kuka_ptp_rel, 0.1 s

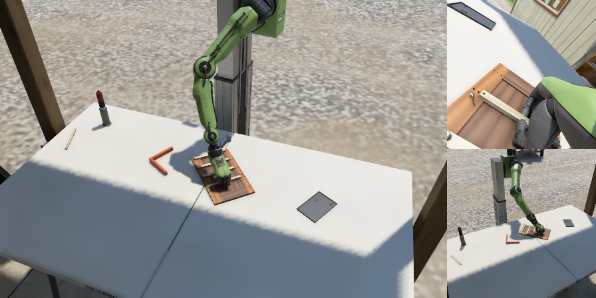R joints -40 52 58 2 81, 158 -631 4, 1 -1 -100, 77 -64 2, 0, tips 17 37 106, 19 52 108, 7 44 66, -10 41 58. Torso joints 820. Base. Camera 708 -1655 1197, -36 67 -65, 88 47 -1

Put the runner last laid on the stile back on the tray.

PTP_REL {A1 -1.82, A2 1.36, A3 2.20, A4 -1.42, A5 1.75}
